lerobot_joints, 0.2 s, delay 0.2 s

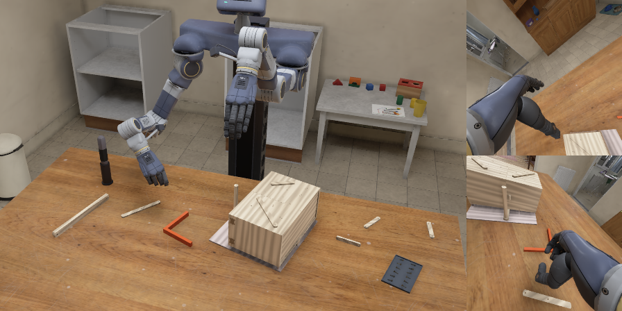R joints 53 34 -52 92 62 -89 -28, 462 -178 138, -20 20 -96, 70 72 1, 12, tips 17 28 106, 17 66 107, 6 43 74, -10 40 66, -21 39 60. L joints -4 109 -2 27 -1 -99 4, 682 156 562, 0 0 -100, -100 0 0, 96, tips 15 12 123, 21 -106 124, 4 -106 125, -13 -107 122, -28 -104 102. Torso joints 603. Base. Camera 1862 484 1230, -81 -23 -53, -28 96 2
{"right_j1.pos": 53.2, "right_j2.pos": 33.7, "right_j3.pos": -52.5, "right_j4.pos": 92.0, "right_j5.pos": 62.5, "right_j6.pos": -89.3, "right_j7.pos": -28.5, "right_grip.pos": 13, "right_thumb_x.pos": 17.4, "right_thumb_y.pos": 27.6, "right_thumb_z.pos": 106.3, "right_index_x.pos": 17.4, "right_index_y.pos": 66.0, "right_index_z.pos": 107.4, "right_middle_x.pos": 6.5, "right_middle_y.pos": 43.5, "right_middle_z.pos": 74.1, "right_ring_x.pos": -9.8, "right_ring_y.pos": 40.2, "right_ring_z.pos": 65.9, "right_little_x.pos": -21.1, "right_little_y.pos": 39.1, "right_little_z.pos": 59.8, "left_j1.pos": -4.0, "left_j2.pos": 109.0, "left_j3.pos": -1.6, "left_j4.pos": 26.6, "left_j5.pos": -0.9, "left_j6.pos": -98.7, "left_j7.pos": 3.6, "left_grip.pos": 100, "left_thumb_x.pos": 15.0, "left_thumb_y.pos": 12.0, "left_thumb_z.pos": 123.1, "left_index_x.pos": 21.1, "left_index_y.pos": -105.7, "left_index_z.pos": 124.2, "left_middle_x.pos": 4.0, "left_middle_y.pos": -106.2, "left_middle_z.pos": 125.3, "left_ring_x.pos": -12.6, "left_ring_y.pos": -106.9, "left_ring_z.pos": 121.5, "left_little_x.pos": -28.2, "left_little_y.pos": -104.4, "left_little_z.pos": 102.2, "t1.pos": 602.9, "forward.pos": 0.0, "left.pos": 0.0, "turn_left.pos": 0.0}

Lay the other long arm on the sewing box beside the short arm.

{"right_j1.pos": 55.9, "right_j2.pos": 37.2, "right_j3.pos": -50.8, "right_j4.pos": 76.6, "right_j5.pos": 66.8, "right_j6.pos": -89.1, "right_j7.pos": -46.5, "right_grip.pos": 13, "right_thumb_x.pos": 16.8, "right_thumb_y.pos": 27.7, "right_thumb_z.pos": 106.2, "right_index_x.pos": 17.4, "right_index_y.pos": 65.9, "right_index_z.pos": 107.3, "right_middle_x.pos": 6.5, "right_middle_y.pos": 43.6, "right_middle_z.pos": 74.3, "right_ring_x.pos": -9.8, "right_ring_y.pos": 40.2, "right_ring_z.pos": 65.5, "right_little_x.pos": -21.0, "right_little_y.pos": 39.1, "right_little_z.pos": 60.0, "left_j1.pos": -4.0, "left_j2.pos": 109.0, "left_j3.pos": -1.6, "left_j4.pos": 26.7, "left_j5.pos": -0.9, "left_j6.pos": -98.7, "left_j7.pos": 3.6, "left_grip.pos": 100, "left_thumb_x.pos": 15.0, "left_thumb_y.pos": 12.0, "left_thumb_z.pos": 123.1, "left_index_x.pos": 21.1, "left_index_y.pos": -105.7, "left_index_z.pos": 124.2, "left_middle_x.pos": 4.0, "left_middle_y.pos": -106.2, "left_middle_z.pos": 125.3, "left_ring_x.pos": -12.6, "left_ring_y.pos": -106.9, "left_ring_z.pos": 121.5, "left_little_x.pos": -28.2, "left_little_y.pos": -104.4, "left_little_z.pos": 102.2, "t1.pos": 603.1, "forward.pos": 0.0, "left.pos": -0.1, "turn_left.pos": 0.0}
